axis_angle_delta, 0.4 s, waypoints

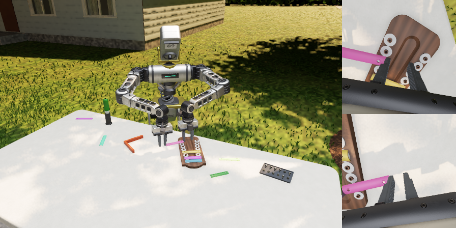R 521 -91 55, 1 -2 -100, 21 -98 2, 21. L 485 65 56, -1 2 -100, -22 97 2, 39. Base. Camera 1758 -150 835, -90 8 -43, 10 99 -2

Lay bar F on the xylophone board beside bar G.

right position: 1.2 6.3 0.1; rotation: 0.09 0.00 -1.00 9.4; gripper: 2.2
left position: 4.2 5.7 0.1; rotation: -0.11 -0.06 -0.99 9.9; gripper: 4.0
base: 0.0 0.0 0.0
